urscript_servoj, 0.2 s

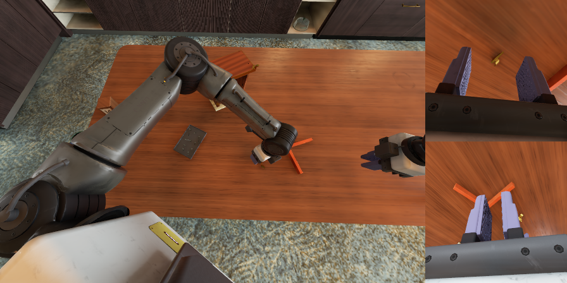R joints 83 50 -77 94 86 -98 117, 560 -301 209, -1 0 -100, -96 -28 0, 17. L joints 91 9 -111 98 88 -69 -28, 448 -39 71, -1 0 -100, 89 -46 -1, 60. Torso joints 269. Base. Head 35 69. Camera 206 32 632, 30 21 -93, 57 -82 0
servoj([1.4407, 0.8665, -1.3386, 1.6351, 1.5031, -1.7082, 2.0408]) # right
rq_move(210) # right
servoj([1.5878, 0.1558, -1.9424, 1.7149, 1.5398, -1.2037, -0.4860]) # left
rq_move(93) # left
set_torso([0.269])
set_base([0.000, 0.000, 0.0000])
set_head([0.6110, 1.1996])

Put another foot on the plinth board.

servoj([1.4409, 0.8674, -1.3385, 1.6353, 1.5028, -1.7082, 2.0400]) # right
servoj([1.5828, 0.1305, -1.9360, 1.6940, 1.5427, -1.2094, -0.6187]) # left
rq_move(201) # left
set_head([0.6087, 1.1981])
